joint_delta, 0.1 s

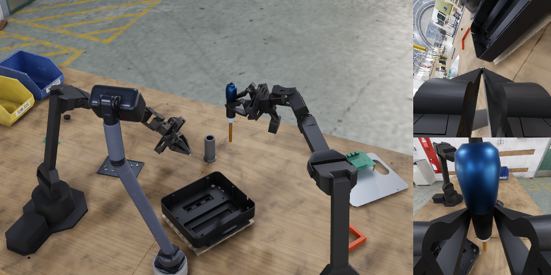R joints 36 19 67 65 63 106, 410 -14 348, -8 94 -33, 100 8 0, 29. L joints 25 18 110 77 62 -5, 384 125 122, -13 -89 -44, -37 46 -81, 2. Camera -810 -521 1282, 70 34 -63, 42 -91 -2

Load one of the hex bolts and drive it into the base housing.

R500500500500500500496 L527531480601494636498
